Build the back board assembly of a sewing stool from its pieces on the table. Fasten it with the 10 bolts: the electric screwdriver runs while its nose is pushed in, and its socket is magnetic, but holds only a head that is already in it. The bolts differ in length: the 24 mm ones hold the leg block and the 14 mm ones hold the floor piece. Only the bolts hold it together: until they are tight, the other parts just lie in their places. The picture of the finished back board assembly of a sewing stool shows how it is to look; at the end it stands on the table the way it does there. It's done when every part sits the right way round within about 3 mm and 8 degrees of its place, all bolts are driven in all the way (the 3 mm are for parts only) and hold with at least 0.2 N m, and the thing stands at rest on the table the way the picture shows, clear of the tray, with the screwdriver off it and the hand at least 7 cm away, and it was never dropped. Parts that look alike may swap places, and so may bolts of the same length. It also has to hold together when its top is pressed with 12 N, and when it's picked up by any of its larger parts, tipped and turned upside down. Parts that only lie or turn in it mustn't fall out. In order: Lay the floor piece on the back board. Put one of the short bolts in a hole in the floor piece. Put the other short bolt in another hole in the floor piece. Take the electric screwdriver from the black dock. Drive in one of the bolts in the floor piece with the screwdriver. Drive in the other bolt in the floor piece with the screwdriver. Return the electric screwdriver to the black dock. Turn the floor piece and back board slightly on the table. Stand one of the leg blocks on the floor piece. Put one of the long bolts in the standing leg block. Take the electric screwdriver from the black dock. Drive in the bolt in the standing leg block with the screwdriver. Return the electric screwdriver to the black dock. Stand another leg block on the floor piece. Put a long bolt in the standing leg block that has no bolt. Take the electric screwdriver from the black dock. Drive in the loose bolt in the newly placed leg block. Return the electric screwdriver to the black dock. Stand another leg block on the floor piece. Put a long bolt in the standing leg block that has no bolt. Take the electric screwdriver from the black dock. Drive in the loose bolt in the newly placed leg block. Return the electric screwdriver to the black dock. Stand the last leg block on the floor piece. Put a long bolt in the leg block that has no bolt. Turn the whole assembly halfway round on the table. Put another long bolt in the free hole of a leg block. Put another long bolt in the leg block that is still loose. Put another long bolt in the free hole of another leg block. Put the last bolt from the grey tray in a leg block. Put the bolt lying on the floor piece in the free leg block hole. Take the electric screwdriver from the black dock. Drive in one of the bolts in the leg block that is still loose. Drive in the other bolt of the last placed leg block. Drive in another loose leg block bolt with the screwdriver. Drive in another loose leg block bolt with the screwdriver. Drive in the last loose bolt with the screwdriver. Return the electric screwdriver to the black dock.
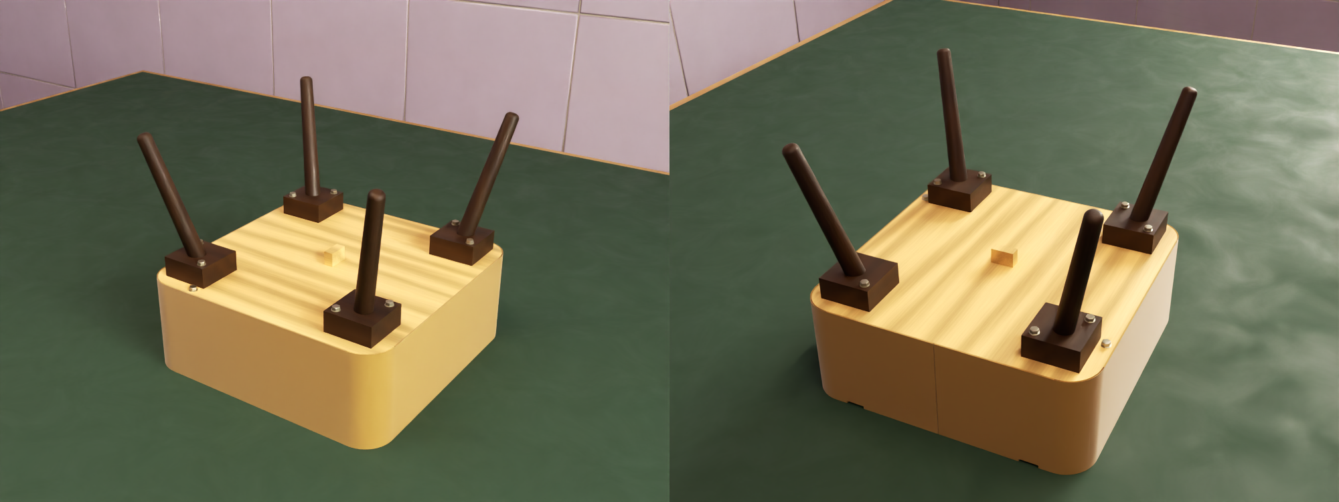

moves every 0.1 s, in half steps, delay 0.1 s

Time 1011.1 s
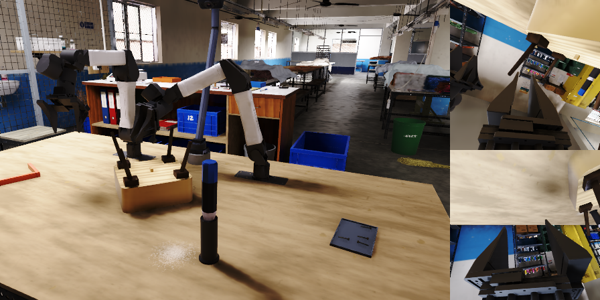C517 R366563505501581441600500502074 L421572513455535418589524462024

R482488502500514500500 L513502459542490498500
L518506462543488495500
L520498467542486498500
L520496472540486499500
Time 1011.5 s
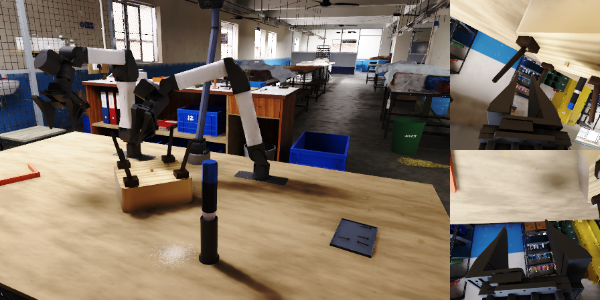C517 R364561505497580440600500495074 L423573505462557427592530474024

L523500475540484499500
L524500472542482498500
L525502470542480498500
L527504467539478497500
